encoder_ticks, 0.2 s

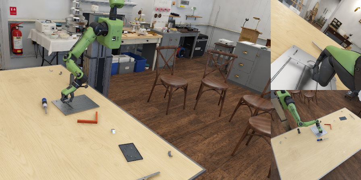R joints -2 43 86 -85 92, 386 -562 787, 1 -11 -99, -2 -99 11, 0, tips 17 35 106, 19 53 108, 7 45 63, -10 43 56. Torso joints 719. Base. Camera 1839 -1249 1657, -67 62 -40, 62 77 15
2026,2541,3029,1079,3100,0,17,35,106,19,53,108,7,45,63,-10,43,56,719,0,0,2048

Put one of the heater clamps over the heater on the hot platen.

2029,2532,3010,1099,3095,0,18,42,103,20,46,103,7,45,63,-10,42,56,719,0,0,2048
